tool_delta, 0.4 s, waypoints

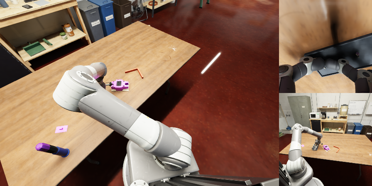R -324 761 468, -25 95 -18, 44 -5 -90, 0, tips 0 -13 158, 30 119 162, 0 9 160, -30 108 169. Base. Camera 770, 0 82 57, 100 0 0

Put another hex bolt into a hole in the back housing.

R499499499501500500500t500502499i500495504m500497498r500498502
